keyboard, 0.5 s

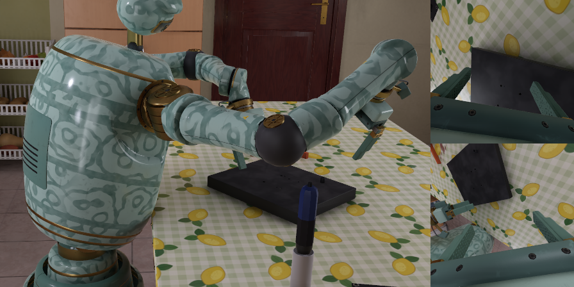R 286 366 1221, -31 87 39, 54 50 -67, 108. L 124 500 1423, 31 86 -39, -54 50 67, 110. Base. Camera 617, 1 31 95, 100 -4 0

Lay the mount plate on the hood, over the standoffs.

B -55 -84 -5.3
